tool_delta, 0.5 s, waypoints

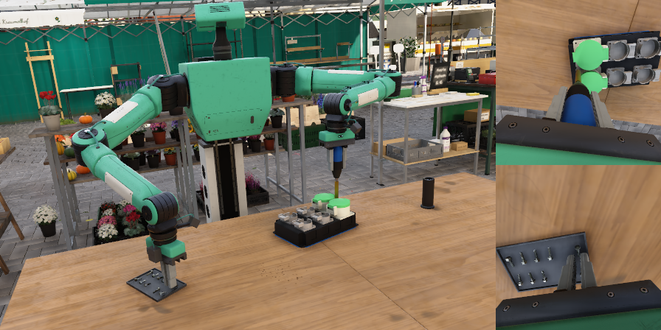R -249 574 977, 0 100 0, 73 0 -68, 8. L 272 399 1355, -2 100 0, -95 -2 -32, 36. Base. Camera 600, -2 27 96, 100 7 0

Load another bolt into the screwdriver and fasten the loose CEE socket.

R500497508500500500501 L500499505500500500464 B500500500
